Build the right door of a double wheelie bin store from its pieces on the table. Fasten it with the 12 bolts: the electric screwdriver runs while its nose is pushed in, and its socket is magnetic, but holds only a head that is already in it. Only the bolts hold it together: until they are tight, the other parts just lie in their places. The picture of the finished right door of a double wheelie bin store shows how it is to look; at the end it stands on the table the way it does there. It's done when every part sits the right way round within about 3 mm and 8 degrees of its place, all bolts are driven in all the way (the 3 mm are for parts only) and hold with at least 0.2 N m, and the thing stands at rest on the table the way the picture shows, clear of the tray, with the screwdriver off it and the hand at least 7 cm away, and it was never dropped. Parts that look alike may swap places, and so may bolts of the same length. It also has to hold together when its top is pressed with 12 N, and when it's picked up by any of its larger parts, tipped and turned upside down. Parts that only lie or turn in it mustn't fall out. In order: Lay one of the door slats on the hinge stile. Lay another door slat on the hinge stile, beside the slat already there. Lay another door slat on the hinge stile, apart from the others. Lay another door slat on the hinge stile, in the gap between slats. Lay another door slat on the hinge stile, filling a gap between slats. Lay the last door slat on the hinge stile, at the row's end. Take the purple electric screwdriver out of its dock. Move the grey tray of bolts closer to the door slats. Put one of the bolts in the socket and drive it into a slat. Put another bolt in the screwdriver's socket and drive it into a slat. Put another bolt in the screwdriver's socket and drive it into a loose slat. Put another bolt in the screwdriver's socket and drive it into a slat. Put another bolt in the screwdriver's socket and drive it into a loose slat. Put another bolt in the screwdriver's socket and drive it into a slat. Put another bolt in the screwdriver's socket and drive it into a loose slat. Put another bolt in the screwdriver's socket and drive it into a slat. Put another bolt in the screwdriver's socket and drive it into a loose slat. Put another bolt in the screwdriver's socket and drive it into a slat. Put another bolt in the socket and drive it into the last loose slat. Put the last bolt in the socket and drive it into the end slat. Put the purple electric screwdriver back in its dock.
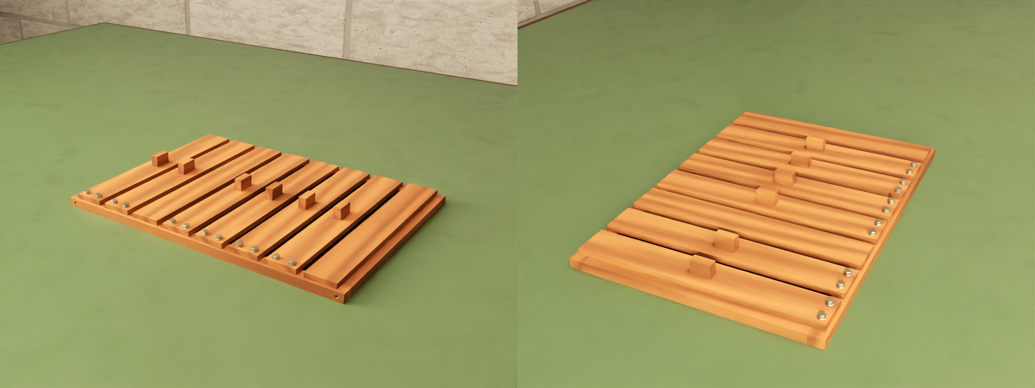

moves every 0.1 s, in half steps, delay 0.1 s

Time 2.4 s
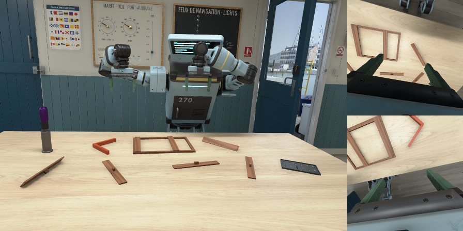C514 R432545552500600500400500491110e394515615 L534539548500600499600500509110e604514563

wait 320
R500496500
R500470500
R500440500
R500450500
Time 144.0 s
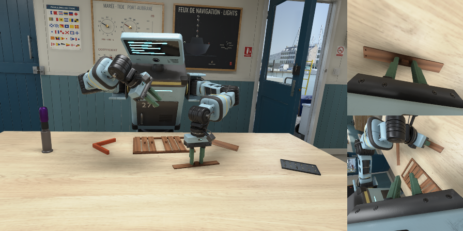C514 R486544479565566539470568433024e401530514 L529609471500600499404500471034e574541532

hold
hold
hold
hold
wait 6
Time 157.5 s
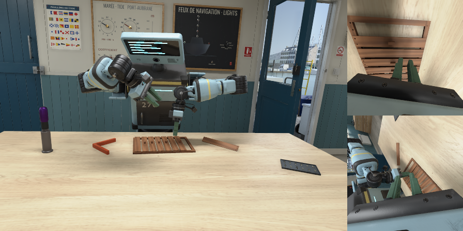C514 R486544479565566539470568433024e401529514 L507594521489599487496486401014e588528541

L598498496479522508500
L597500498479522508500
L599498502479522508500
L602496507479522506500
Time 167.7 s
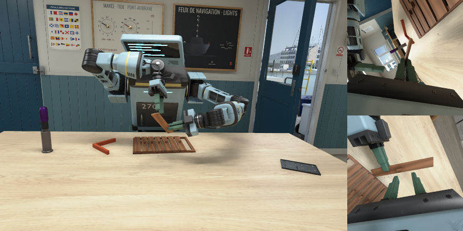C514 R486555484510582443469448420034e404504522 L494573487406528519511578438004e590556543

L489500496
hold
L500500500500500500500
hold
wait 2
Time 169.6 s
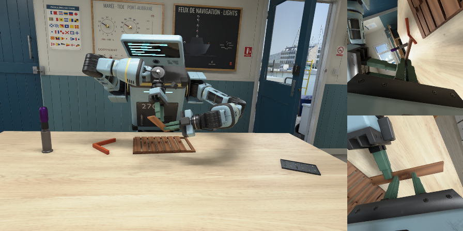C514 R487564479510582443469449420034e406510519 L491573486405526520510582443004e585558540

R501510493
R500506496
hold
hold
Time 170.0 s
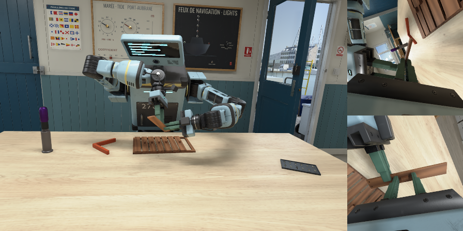C514 R487566477510582443469448420034e406511518 L491573486405526520510582443004e585558540

R500500500500500500466
hold
hold
hold
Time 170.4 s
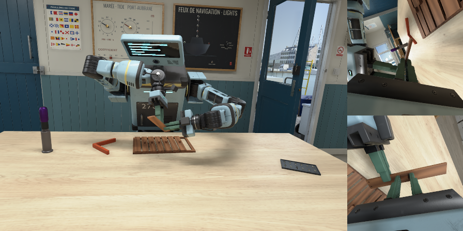C514 R488567477510582443469449420017e406512518 L491573486405525520510582443004e585558540

hold
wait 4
L501500502500500500520
hold
L500500500
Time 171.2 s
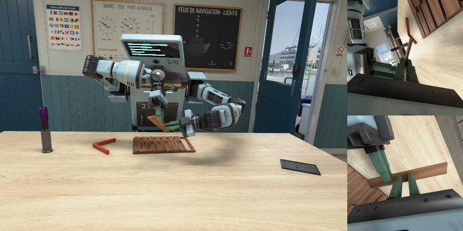C514 R487566477510582443469449420017e406512518 L491573486405525520510582443014e585558540

hold
L502500499
L521494496e503510505
L546488488e507518510
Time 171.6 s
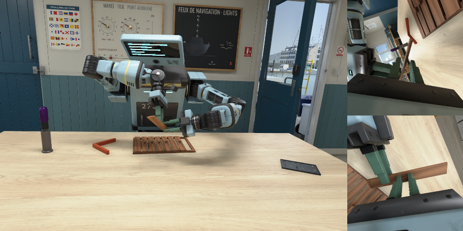C514 R487566477510582443469448420017e406512518 L492573486405525520510582443024e585558540

L562488485e508522512
L560488486e507520510
L540490491
hold
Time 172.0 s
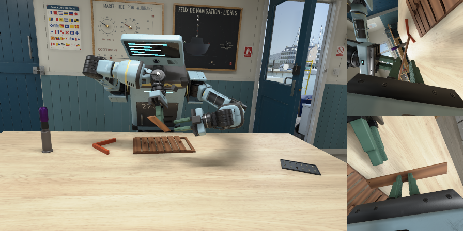C514 R488567477510582443469448420017e406511518 L504570483405525520510582443024e587562542

hold
hold
L500500500
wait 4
R500506513504496503500e501494502 L513504498496502496540
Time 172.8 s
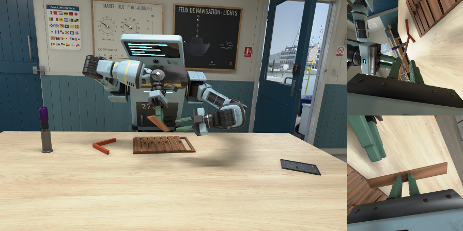C514 R487566477510582443469448420017e406512518 L504570483405525520510582443024e587562543

R499516534513492507500 L533508495486504489540
R497526557521486512500 L559514493475508481540
R496538578530478516500 L584522489467510474540
R496542589537474520500e506510495 L599526488462514470540
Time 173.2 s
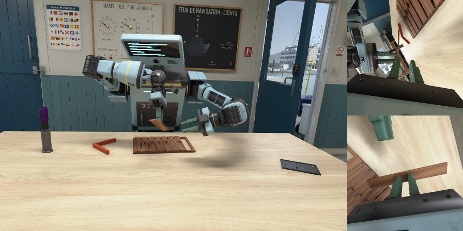C514 R487571486509588453478456413017e406511518 L513572482409537520515572433028e589560543

R497542593540472518500 L603526491462516468540
R498538595539472516500 L602524489463518467540
R496540596540472513500 L602526489466520468540
R496534587536474509500e510526493 L603524487468524467532
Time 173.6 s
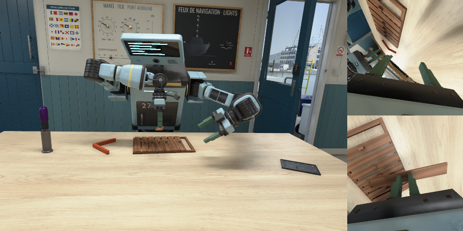C514 R486580509503599485505485401017e408517516 L538578480425565516519543412093e594552546

R497528571530480505500 L603526487468526467500e510472502
R498518546520486504500 L601524488470526466500
R501506520 L604520488471528465500
R500502504 L604522488473530464500
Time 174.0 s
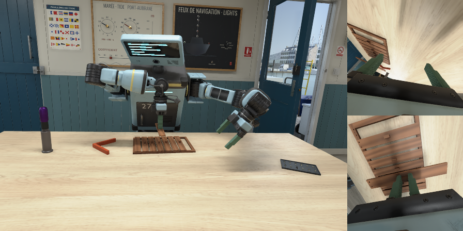C514 R486584519501600500516500401017e409520515 L558583477443581512510521403110e595548546

L606520488475530463500
L606520485478530464500e504476503
L604520484480532465500
L606520483481534462500
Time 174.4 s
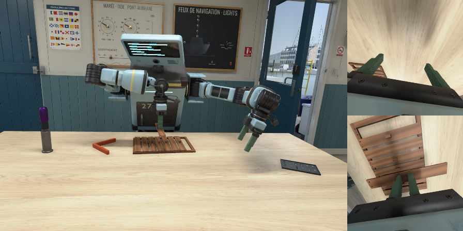C514 R486584519501600500516500401017e409520515 L583588474471596506488503401110e596543547

L606522485485534461500
L598516487487530466500
L578514490491526473500
L552510492495516480500
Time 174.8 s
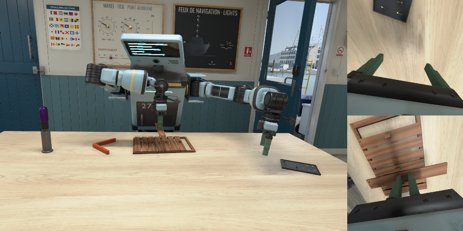C514 R486585519501600500516500401017e409520515 L604591472496600501466500406110e596542547

L522504496
hold
hold
hold
B500501500
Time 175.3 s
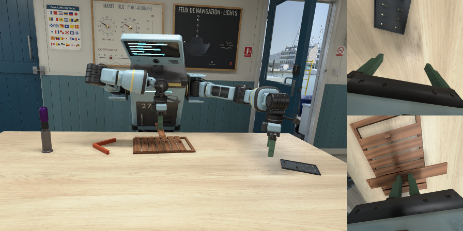C514 R486585519501600500516500401017e409520515 L607592471500600500463500407110e596542547

B499505500
L500502500500502500500 B497511500
L503502501 B495518500
B493524500
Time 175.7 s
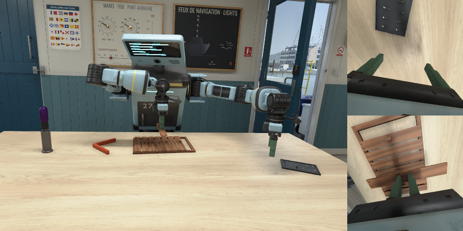C514 R490585521501600500516500401017e413520517 L611592472501600500462500407110e600542548

B492529500
B491532500
B491534500
B491535500
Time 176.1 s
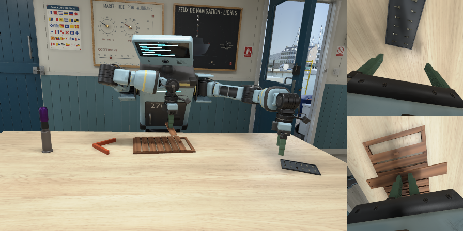C514 R503585526501600500516500401017e426520522 L624592478500600500462500407110e613542553

B491534500
B491531500
B492528500
B493524500
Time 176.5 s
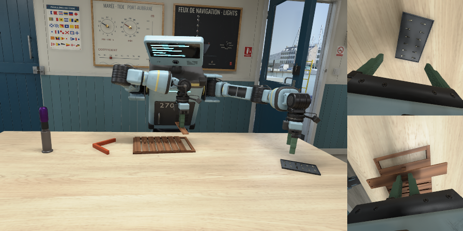C514 R516585531501600500516500401017e439520527 L638592483500600500462500407110e627542558

B495518499
B497512499
hold
hold
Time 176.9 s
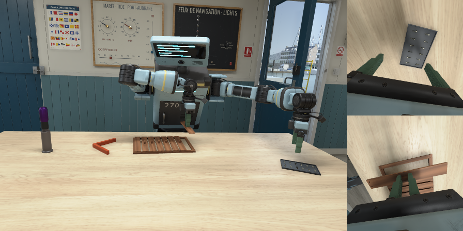C514 R522585533501600500515500401017e444520529 L643592484500600500462500407110e632542560

hold
hold
hold
hold
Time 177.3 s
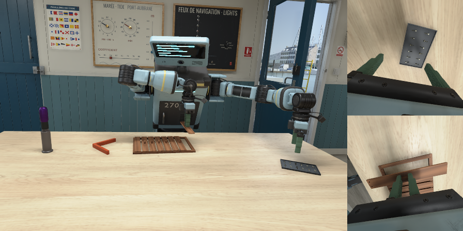C514 R521585533501600500515500401017e444520529 L642592484500600500462500407110e632542560

hold
hold
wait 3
R500518500
R500542500
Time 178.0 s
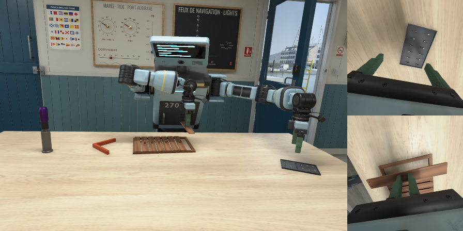C514 R521585533501600500515500401017e444520529 L642592484500600500462500407110e632542560

R501556502
R503556501
R503542501
hold
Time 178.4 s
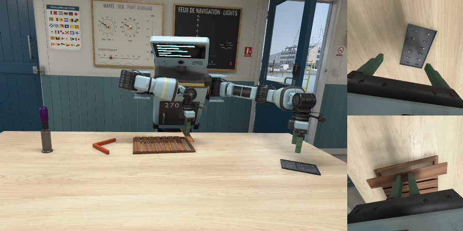C514 R522597533501600500515500401017e446527527 L642592484500600500462500407110e632542560

R500502500
hold
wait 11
R500510500
R500524500e504506498
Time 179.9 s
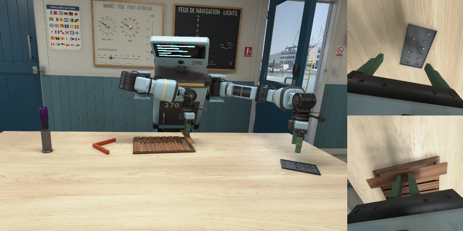C514 R522597533501600500515500401017e446528527 L642592484500600500462500407110e632542560

R499534498498502501500
R499534498
R500528500
R500520500
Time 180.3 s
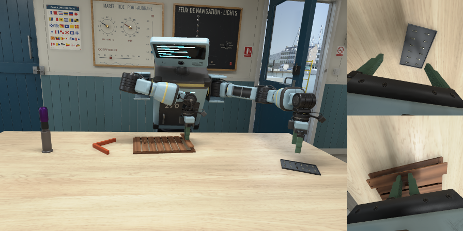C514 R522604533500600500514499401017e447531527 L643592484500600500462500407110e632542560

R500510500
hold
R500500500
hold
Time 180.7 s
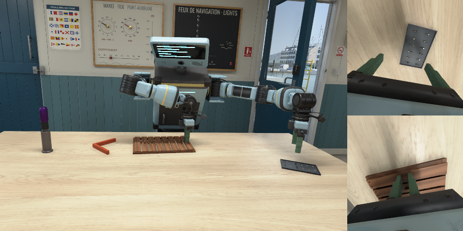C514 R522606533500600499514499401017e447532526 L642592484500600500462500407110e632542560

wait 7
R500502500
R500506500501498502500
hold
hold
hold
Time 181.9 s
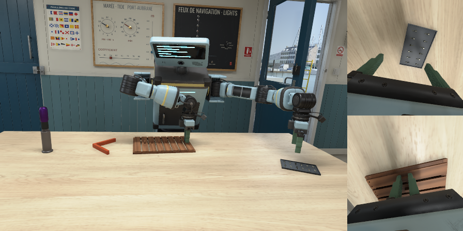C514 R522607533500600500515500401017e448532526 L642592484500600500462500407110e632542560

hold
hold
hold
R500500500500500500515
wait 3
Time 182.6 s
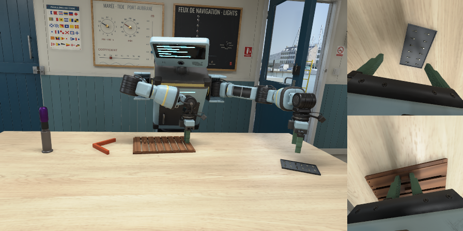C514 R522607533500600500515500401032e448532526 L642592484500600500462500407110e632542560

hold
R500486500
R500464500
R500448500
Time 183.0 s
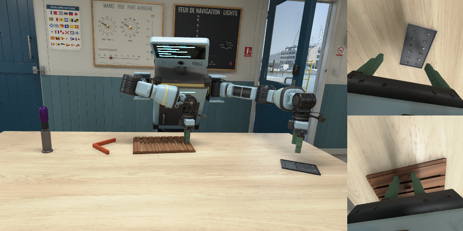C514 R522605533499600500515500401032e447532526 L642592484500600500462500407110e632542560

R500444500e494466505
R500460500
R502482499
R500500500
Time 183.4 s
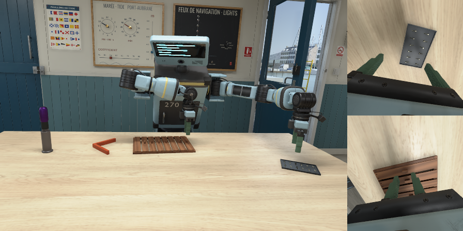C514 R522595533500600500515500401032e446525527 L642592484500600500462500407110e632541560

hold
hold
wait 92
R500498500
R500484500
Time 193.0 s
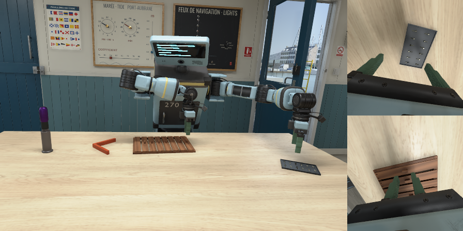C514 R522595533500600500515500401032e446526527 L642592484500600500462500407110e632542560

R495466498500502500526
R482440491500508500500
R468420485500516500500e461454515
R458408479500522500500
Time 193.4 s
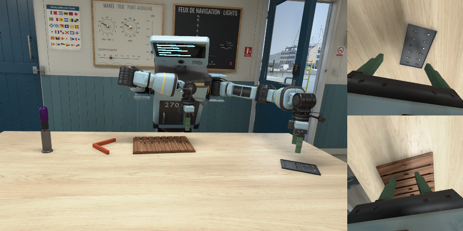C514 R519585531500600500511500401057e444522528 L643592484500600500462500407110e632542560

R453408479500524500500
R454406476500526500500
R453414477500526500500e458458523
R452414475500524500500
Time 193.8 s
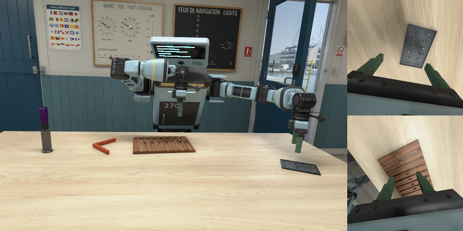C514 R509566527500600500493500400058e434513533 L642592484500600500462500407110e632542560

R451412473500524500500
R447416470501524502500e466468526
R441420467501524502500
R428436464500524500500
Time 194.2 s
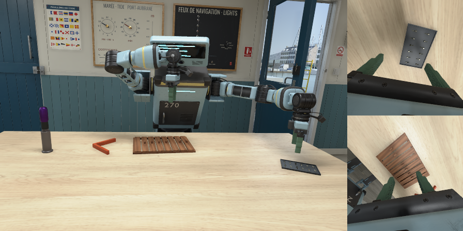C514 R497545520500600500473500404058e423503540 L642592484500600500462500407110e632542560

R418456465500524500500
R409476461500524500500e443502529
R403490459500524500500
R404496461501524502500
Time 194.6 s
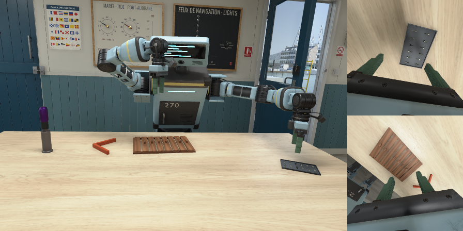C514 R480539513501600500458500409058e414503544 L642592484500600500462500407110e632542560

R404498461499524503500
R406500460498526501500e454512525
R406500460500526500500
R402498460500524500500
